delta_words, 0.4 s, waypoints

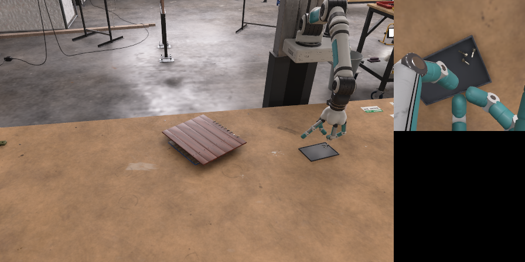R 577 793 1129, -2 100 4, 49 4 -87, 15, tips 0 -16 133, 113 -37 129, 9 12 132, -9 13 132, -112 -37 130. Base. Camera 864, 0 56 83, 100 0 0

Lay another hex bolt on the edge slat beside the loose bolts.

R right 5 down 71 away 8 tipnear 1 ccw 15 tipright 1 open 1t500500499i501500500m501501500r500500500l500500500 B500500500
